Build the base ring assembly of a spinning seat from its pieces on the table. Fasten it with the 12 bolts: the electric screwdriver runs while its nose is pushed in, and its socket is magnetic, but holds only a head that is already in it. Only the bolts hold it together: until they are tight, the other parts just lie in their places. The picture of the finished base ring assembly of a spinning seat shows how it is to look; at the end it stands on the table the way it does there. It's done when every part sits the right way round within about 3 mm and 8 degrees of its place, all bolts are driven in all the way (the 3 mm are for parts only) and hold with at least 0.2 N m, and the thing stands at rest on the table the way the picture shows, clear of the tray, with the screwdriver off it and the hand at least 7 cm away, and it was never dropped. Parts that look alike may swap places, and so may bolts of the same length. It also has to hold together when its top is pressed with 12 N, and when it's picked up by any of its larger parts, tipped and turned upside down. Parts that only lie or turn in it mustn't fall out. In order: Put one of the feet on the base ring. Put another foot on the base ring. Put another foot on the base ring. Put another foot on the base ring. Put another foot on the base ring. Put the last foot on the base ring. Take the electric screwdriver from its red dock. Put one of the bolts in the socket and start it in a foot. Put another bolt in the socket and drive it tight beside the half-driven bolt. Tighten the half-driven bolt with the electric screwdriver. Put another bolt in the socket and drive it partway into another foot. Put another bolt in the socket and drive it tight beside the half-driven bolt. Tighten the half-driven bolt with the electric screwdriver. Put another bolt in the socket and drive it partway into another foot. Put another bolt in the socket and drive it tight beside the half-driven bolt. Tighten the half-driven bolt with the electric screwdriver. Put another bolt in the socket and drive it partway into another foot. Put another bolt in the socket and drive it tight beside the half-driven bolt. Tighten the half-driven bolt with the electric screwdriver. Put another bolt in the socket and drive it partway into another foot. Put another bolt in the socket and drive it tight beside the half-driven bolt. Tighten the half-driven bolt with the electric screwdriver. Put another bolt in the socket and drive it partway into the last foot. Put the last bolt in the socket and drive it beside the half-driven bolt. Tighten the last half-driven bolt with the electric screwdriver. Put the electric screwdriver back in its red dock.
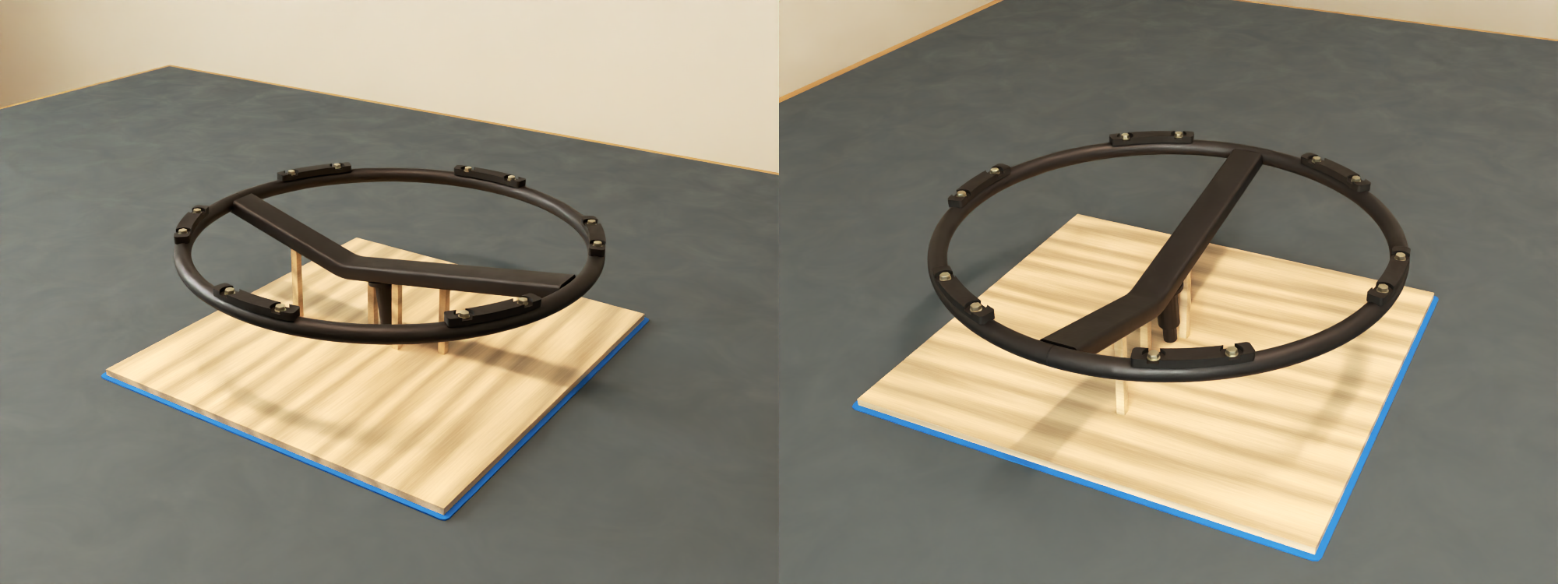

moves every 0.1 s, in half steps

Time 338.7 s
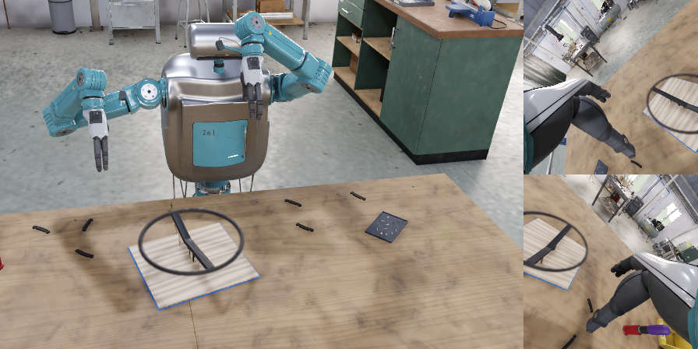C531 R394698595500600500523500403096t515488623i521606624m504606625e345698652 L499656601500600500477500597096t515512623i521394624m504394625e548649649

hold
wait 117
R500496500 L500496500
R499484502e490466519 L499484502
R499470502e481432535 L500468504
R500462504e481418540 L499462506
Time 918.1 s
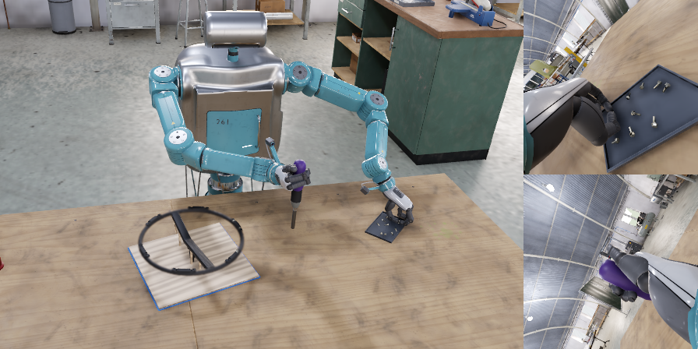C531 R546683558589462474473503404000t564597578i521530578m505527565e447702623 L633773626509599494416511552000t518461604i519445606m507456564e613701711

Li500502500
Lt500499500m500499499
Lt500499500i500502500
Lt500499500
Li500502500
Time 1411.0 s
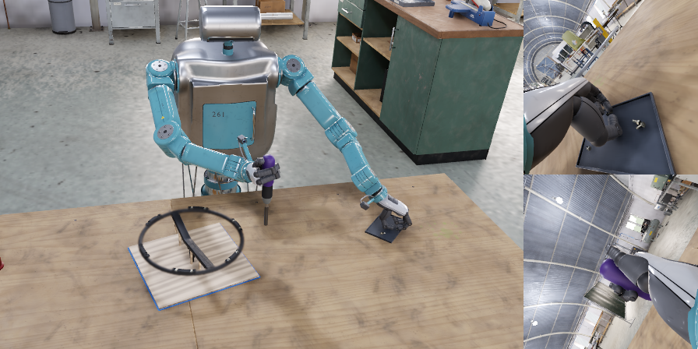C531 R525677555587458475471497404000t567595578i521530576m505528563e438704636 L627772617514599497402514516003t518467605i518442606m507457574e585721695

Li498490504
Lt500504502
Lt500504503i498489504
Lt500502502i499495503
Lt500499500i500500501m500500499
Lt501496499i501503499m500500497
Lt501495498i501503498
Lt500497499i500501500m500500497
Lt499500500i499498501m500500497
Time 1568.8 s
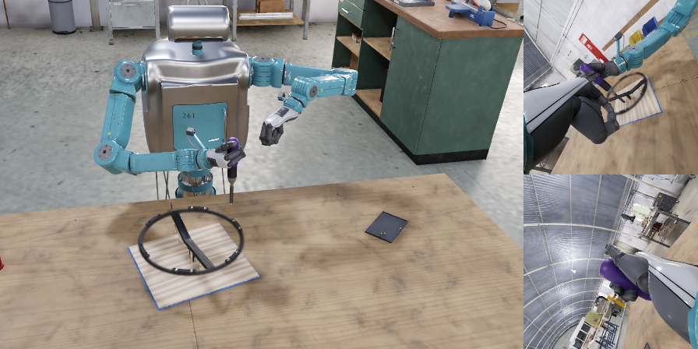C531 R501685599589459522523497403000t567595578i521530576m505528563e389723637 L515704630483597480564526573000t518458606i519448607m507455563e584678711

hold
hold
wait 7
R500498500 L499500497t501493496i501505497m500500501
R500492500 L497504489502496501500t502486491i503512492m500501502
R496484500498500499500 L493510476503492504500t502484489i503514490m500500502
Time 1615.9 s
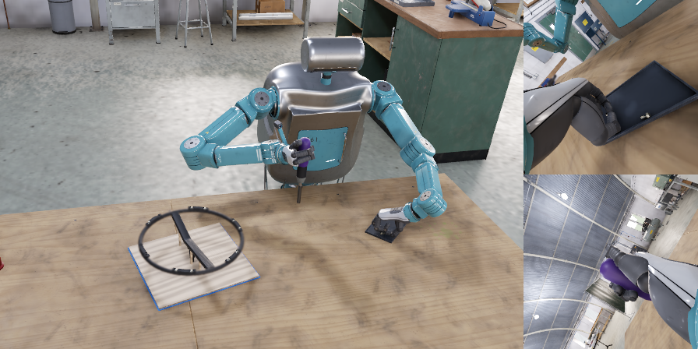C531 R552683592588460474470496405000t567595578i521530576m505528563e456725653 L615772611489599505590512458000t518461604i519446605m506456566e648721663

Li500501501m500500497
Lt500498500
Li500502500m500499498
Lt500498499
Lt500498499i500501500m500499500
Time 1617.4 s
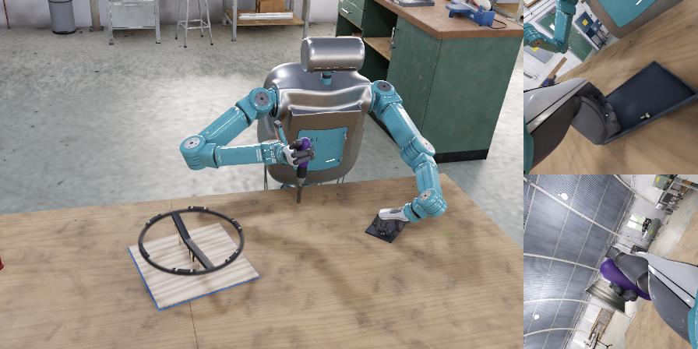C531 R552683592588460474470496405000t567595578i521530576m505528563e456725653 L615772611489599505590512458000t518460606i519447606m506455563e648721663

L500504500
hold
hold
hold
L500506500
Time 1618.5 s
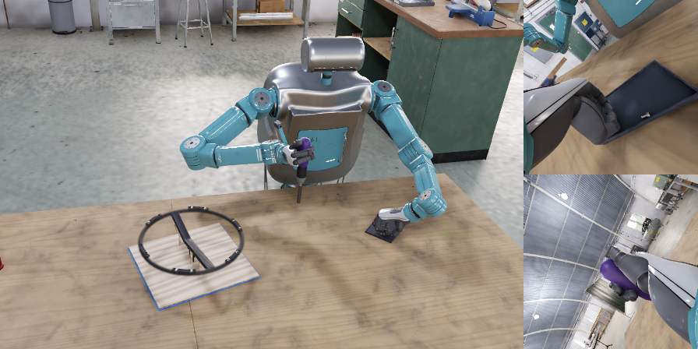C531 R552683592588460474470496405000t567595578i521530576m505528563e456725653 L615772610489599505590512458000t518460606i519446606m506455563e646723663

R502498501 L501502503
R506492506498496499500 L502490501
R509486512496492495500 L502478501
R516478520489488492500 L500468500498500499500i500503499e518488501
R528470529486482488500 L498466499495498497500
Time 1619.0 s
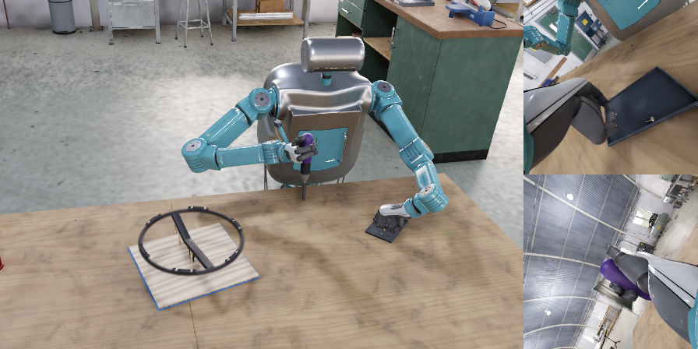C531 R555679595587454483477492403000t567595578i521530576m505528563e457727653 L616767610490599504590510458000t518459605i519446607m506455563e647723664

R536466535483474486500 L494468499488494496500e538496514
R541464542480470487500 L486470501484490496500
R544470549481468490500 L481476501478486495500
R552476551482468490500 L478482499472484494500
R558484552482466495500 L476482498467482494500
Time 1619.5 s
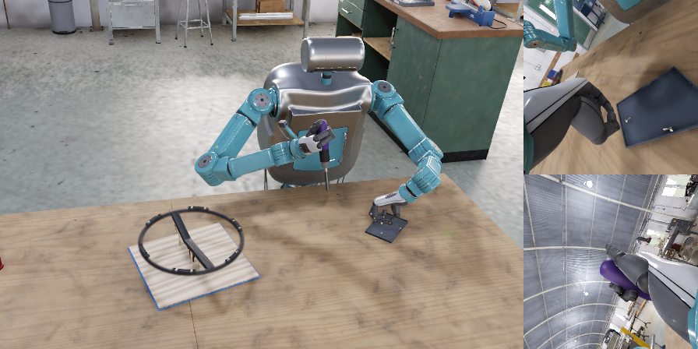C531 R567671609582444515503477403000t567595578i521530576m505528563e469738650 L611761609497598483595497468000t518459605i519446607m506455563e658726669

R565490553484464500500 L475482500467482494500
R570500551489466508500 L475482500468482492500
R578510545492470514500 L473484499468482492500i501503498
R586520531498476520500 L475484500468482492500e521506516
R591526513506484523500 L476484498468484492500
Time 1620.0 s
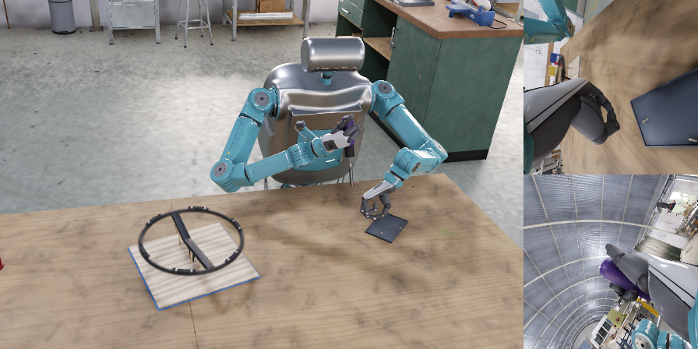C531 R587674621579454541531473409000t567595578i521530576m505528563e483741644 L605756608510589455598483488000t518459605i519446607m506455563e664729675

R587528490512498525500 L477486497468484492500
R575528470518510521500 L474488497468482492500
R557526458523516517500 L474488497468482492500
R540524456520520513500 L474488497468482492500
R519520465516518509500 L474486497468482492500
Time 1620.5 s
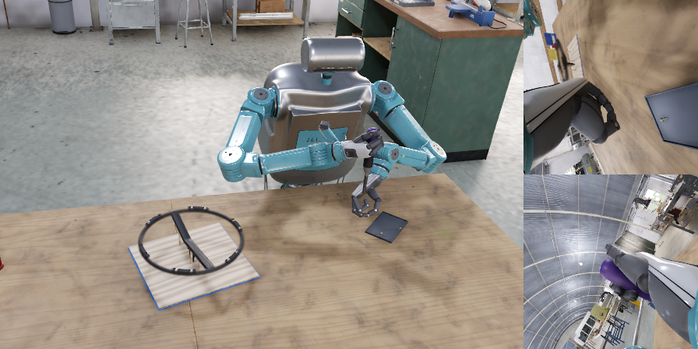C531 R604680613587459527526492404000t567595578i521530576m505528563e488722632 L599752606526571434596474510000t518459605i519446607m506455563e664732676

R504518480511512506500 L474486497466482491500
R496514491505508503500 L474486497466482491500
R492510498 L474488497468484492500
L475486496468484492500
L473486495467482489500
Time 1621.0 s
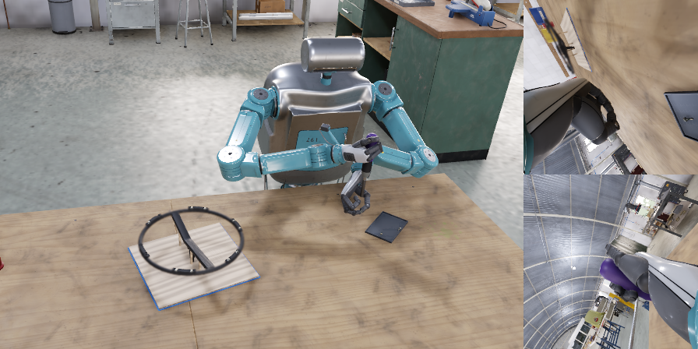C531 R603683611589459521522496402000t567595578i521530576m505528563e488721632 L593747604542547422590473533000t518459605i519446607m506455563e657737675

L473488495467480489500
L475488496466482491500t501497499
L477486497466482491500
L478488495468482492500i500504498
L478488495468482492500
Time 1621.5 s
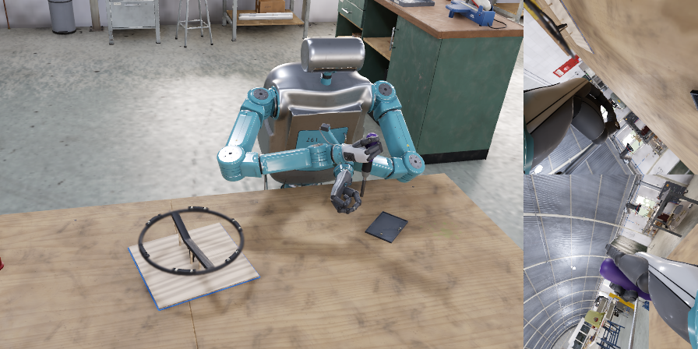C531 R603683611589459521521496402000t567595578i521530576m505528563e488721632 L587743603559519421581479555000t518459606i519446607m506455563e646742673

L478488495469482490500
L479488493471484491500
L481490492474488493500
L487494495482492495500
L491496500490494497500
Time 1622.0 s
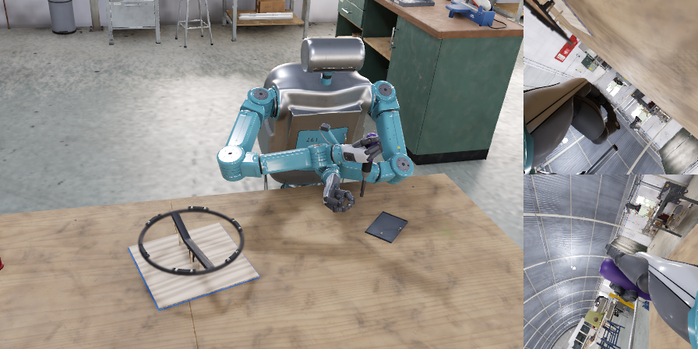C531 R603683611589459521521496402000t567595578i521530576m505528563e488721632 L583739601568498427572488568000t518459606i519447607m506455563e636743671

hold
L500500500498500499500
L501500498
hold
hold
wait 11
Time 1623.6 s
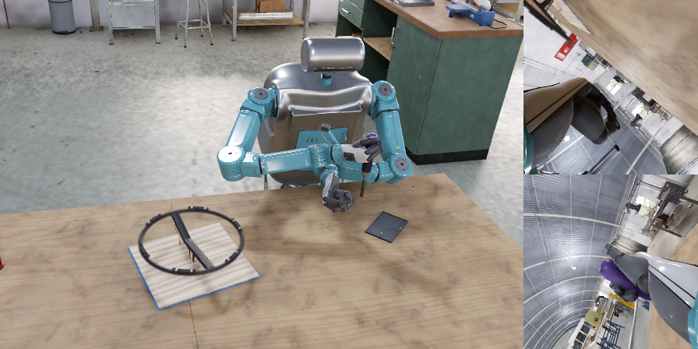C531 R603683611589459521521496402000t567595578i521530576m505528563e488721632 L582739601569497427572488569000t518459606i519447607m506455563e635743671

R485498494
R469498486
R455502478
R453508477 Lt500498499
R466514484
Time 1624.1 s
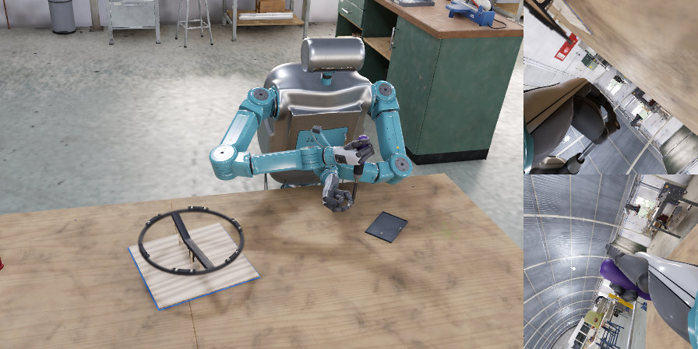C531 R595684607589460521521496402000t567595578i521530576m505528563e480722635 L582739601569497427572488569000t518459606i519447607m506455563e635743671

R482518490
R495512497
R498504499
hold
hold
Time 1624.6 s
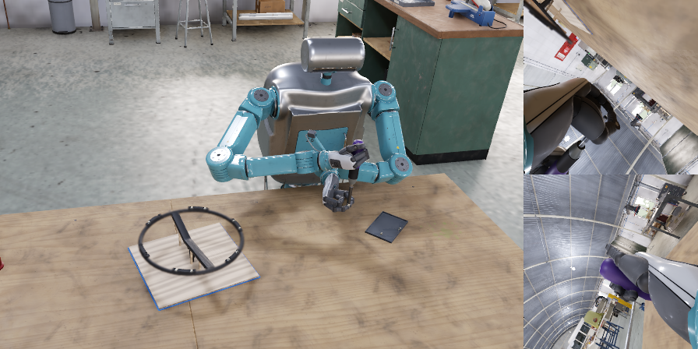C531 R593687606589459521521496402000t567595578i521530576m505528563e479725637 L582739601569497427572488569000t518459606i519447607m506455563e635743671

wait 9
Li501504497
hold
R503500499
R505502498
R504508500
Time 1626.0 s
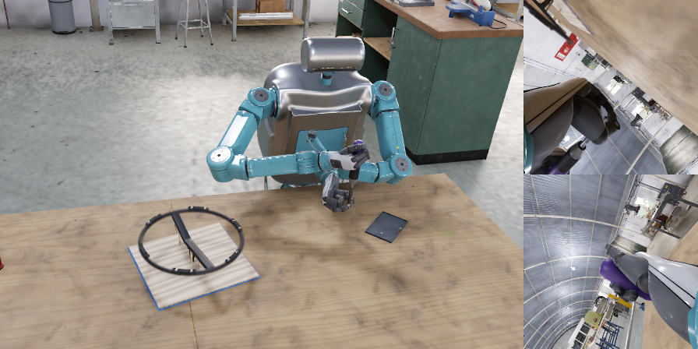C531 R593687606589459521522496402000t567595578i521530576m505528563e479726637 L582739601569497427572488569000t518459606i519447607m506455563e635743671

R502512501
R502514501
R504516502
R504518502 L500496500
hold
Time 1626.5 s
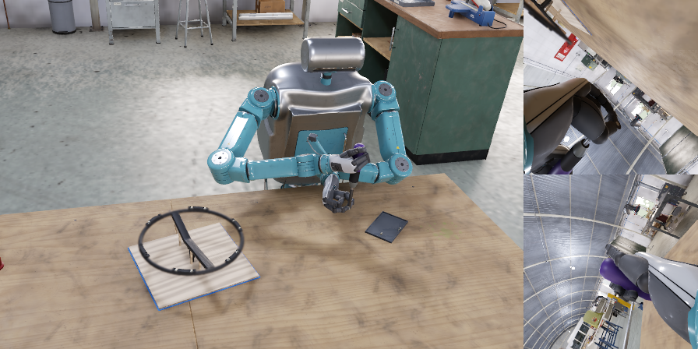C531 R594690606589460521521496402000t567595578i521530576m505528563e480728637 L583740601569497427572488569000t520460606i519447607m506455563e635744671

R500502500
R500494500 Lt498497499
R498490499
R498488499
R498486499
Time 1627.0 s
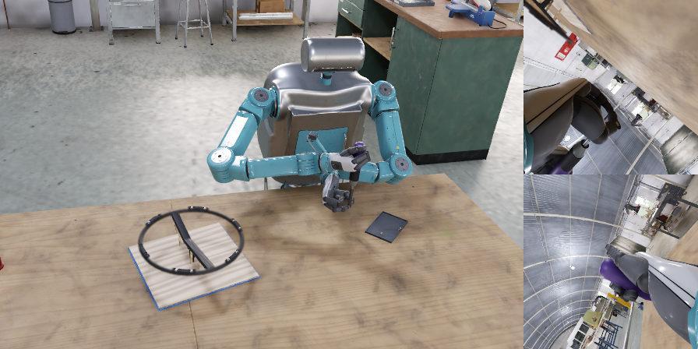C531 R594688606589460521522496402000t567595578i521530576m505528563e480726637 L582739601569496427572489569000t519460606i519447607m506455563e635743671

R498484499
R497484501
R499488502
R500492500 Li500501500
Lt501497498i500502500
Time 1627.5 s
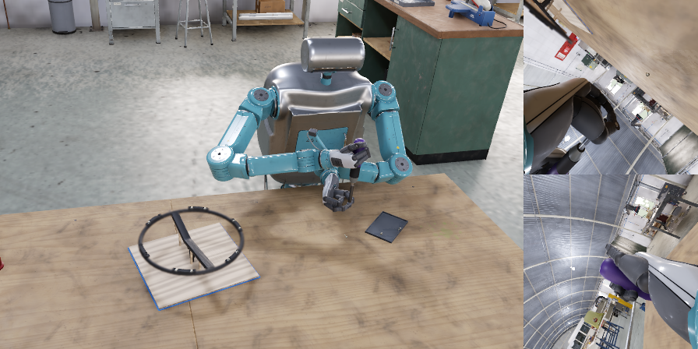C531 R594685606589460521521496402000t567595578i521530576m505528563e479724636 L582739601569497427572489569000t518459606i519448606m506455563e635743671

hold
L500500500
Lt500497498
hold
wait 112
R498498499499500502500 L499502502t501491495i501508496m500501502
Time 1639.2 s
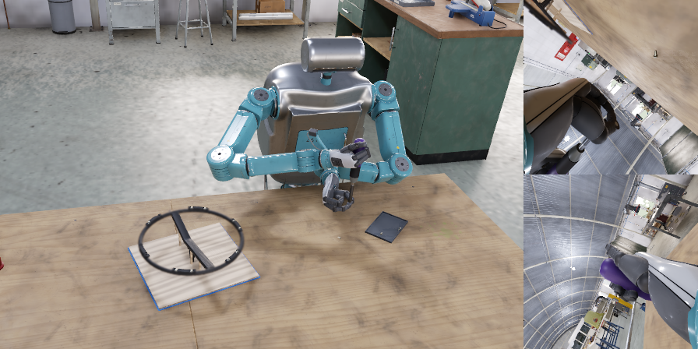C531 R594685606589459521521496402000t567595578i521530576m505528563e479724636 L582739601569497427572488569000t518459605i519448607m506455563e635743671

R496496498498502504500 L499504502t502484490i503514491
R487496491498506508500 L493506508t503479485i502518486m500500501
R473498483495510513500 L484508516t504479485i501517487m500500499
R451502473492516519500 L479512523502500501500i503519485
R431504463491522520500 L478514524504500505500t506479485m500500499
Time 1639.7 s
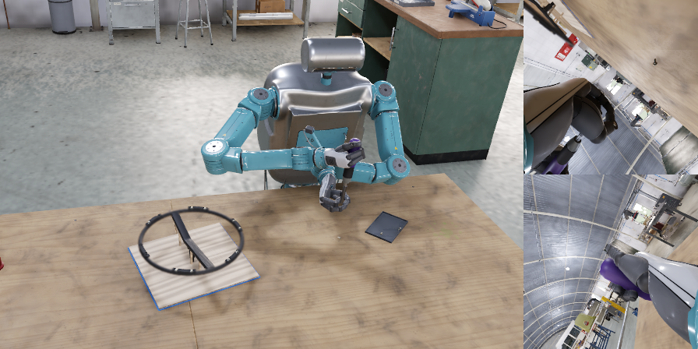C531 R588686602593468516515494401000t567595578i521530576m505528563e473717637 L580741604569497427572488569000t515457606i520449607m506455564e632745672

R417502455493526517500 L484520516510500510500t505482487i503516487m500500501
R408498452494526511500 L495526502517502514500t503494494i501506494m500502503
R402494454494526506500 L508532486522502519500t502506499i499494499m500502508
R401492460496526503500 L517538477526502523500t502510501i498491501m500501507
R399486468498526499500 L519538474530502525500i499492501
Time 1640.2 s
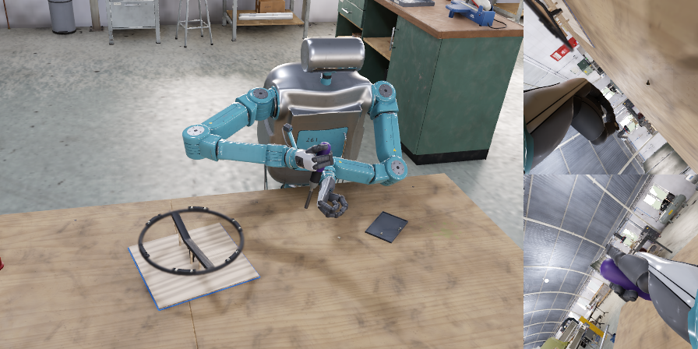C531 R564685589597476494491490401000t567595578i521530576m505528563e457710647 L579749603567519428574488566000t517461605i519444607m506457570e632748675

R398484474500524496500 L518536476530502525500i499495501m500500502
R396484478500524491500 L515534481530502525500m500500502
R396484482500524487500 L512530482529502527500m500500502e514496499
R402486488499520486500 L511526483529502527500
R411488493499518486500 L509524487530502525500m500499501
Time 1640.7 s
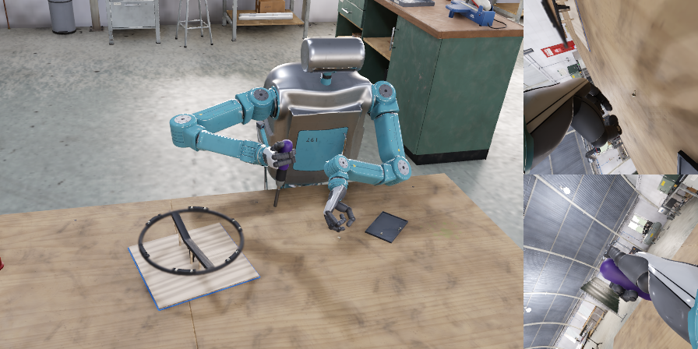C531 R536681582590467473469492405000t567595578i521530576m505528563e445707661 L583759598557553437578489561003t517467607i518439608m506457573e635748675

R432492495500514487500 L506524489531502526500m500499501
R458494498500508491500 L503520490531502526500
R479496498500504496500 L501514494529502527500
L502510496529502527500
L501508498530502525500
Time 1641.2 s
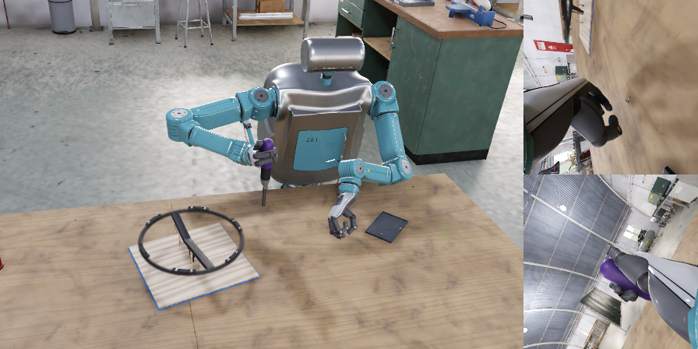C531 R525680581585460467462495408000t567595578i521530576m505528563e442705666 L583765597539580455582492557004t517467607i518439608m506456574e636747674

R502500501502500501500 L499504497530504525500
L498500499530502525500
L497494501530502525500
L498488504529502527500
R500498500 L498486504529502527500
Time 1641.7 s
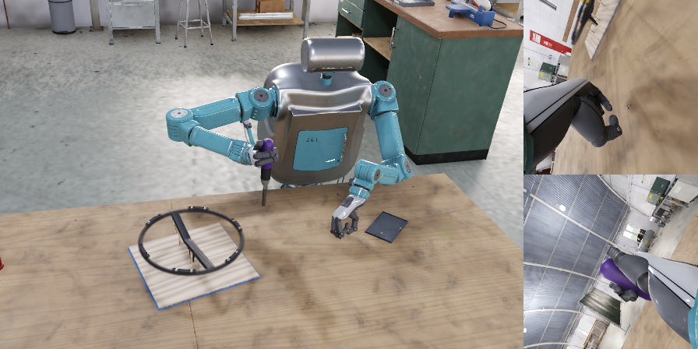C531 R525680581585460467462496408000t567595578i521530576m505528563e441705666 L582765598517596478584497554004t517467607i518439608m506456574e635744672

L498484504528502524500
L498482504525502521500
L498484504519502515500
L499488502512500511500e505484491
L500492500508500507500
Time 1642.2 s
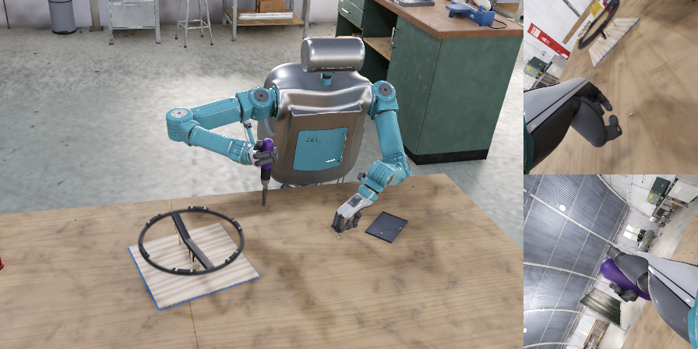C531 R525680581585460467462495408000t567595578i521530576m505528563e441705666 L580762599500600497585501552004t517467607i518439608m506456574e634740669

hold
hold
hold
hold
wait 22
L498506504
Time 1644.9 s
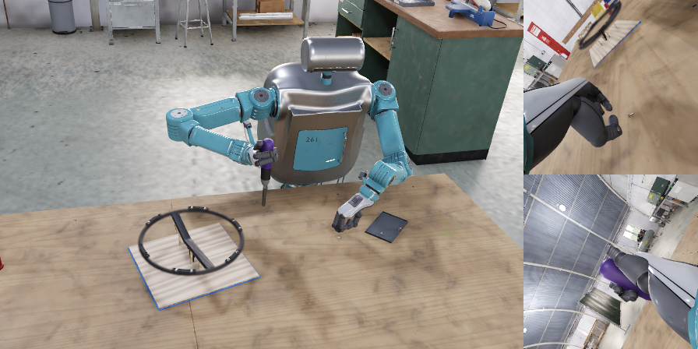C531 R525680581585460467462495408000t567595578i521530576m505528563e442705666 L580761599499600499585501552004t517467607i518439608m506456574e635739668

L494514506500498500500
L491526513500496500500
L488538518500494500500
L489540517
L494534511498498499500
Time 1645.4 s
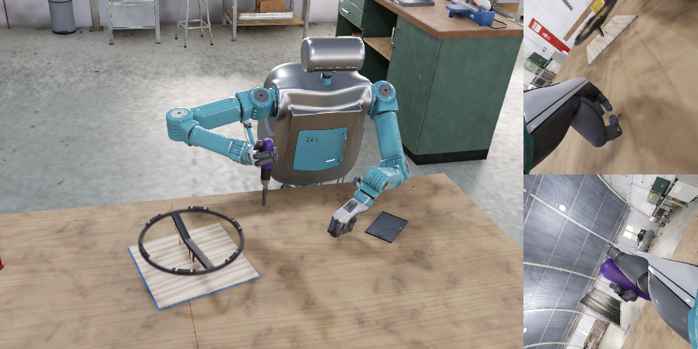C531 R525680581585460467462495408000t567595578i521530576m505528563e442705666 L578770603499600499583501555004t517467607i518439608m506456574e634744672

L497526505
L497518501500498500500
hold
hold
L500500500
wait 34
L500502500
hold
L501504503
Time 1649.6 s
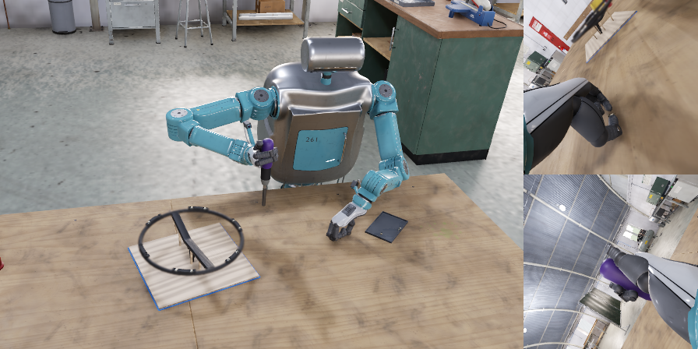C531 R525680581585460467462495408000t567595578i521530576m505528563e442705666 L577773603499600499583502556004t517467607i518439608m506456574e634746673

L501506503t500498500i500502500
L500506500t500498499i500502499
L500506500t501496498i501504498m500500497
hold
Lm500500497
Li500502500m500500497
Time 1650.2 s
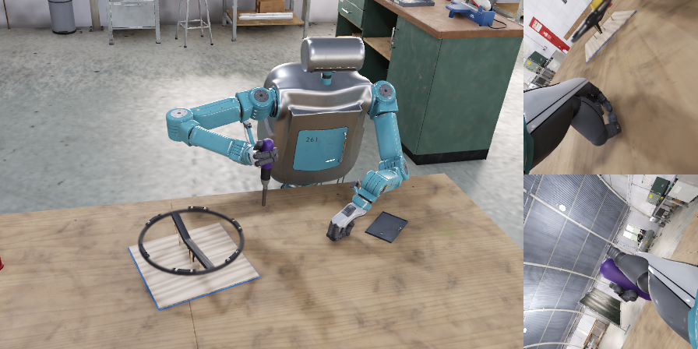C531 R525680581585460467462496408000t567595578i521530576m505528563e442705666 L577773603499600499583502556000t518463605i519442606m506456571e634746673

Lm500500497
Lt500499500i500502500m500500497
L502504501m500500497
Lt500498500i500502500m500500497
Lm500500497
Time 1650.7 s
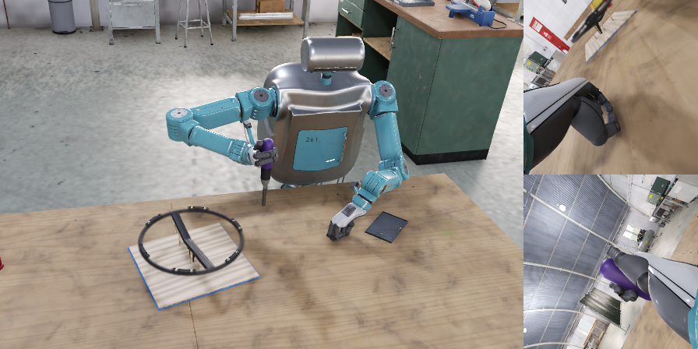C531 R525680581585460467462495408000t567595578i521530576m505528563e442705666 L577773603499600499583502556000t518461605i519444606m507456566e634746674

L502506501i500502500m500500497
Lt500499500m500499498
Li500502500m500499498
Lt500499500
hold
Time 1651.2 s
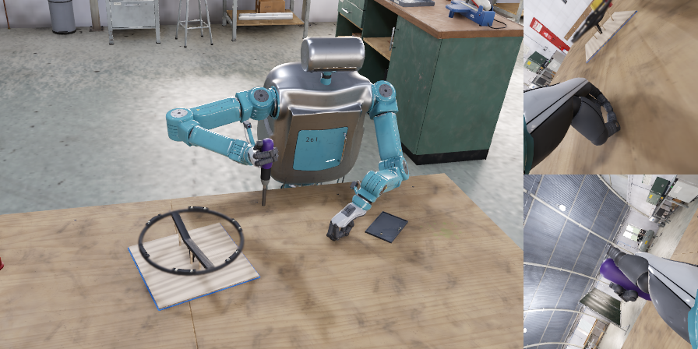C531 R525680581585460467462495408000t567595578i521530576m505528563e442705666 L577773603499600498583502556000t518460605i519445606m507455563e634746674

Lt500499500
L504504502
hold
Li500502500
hold
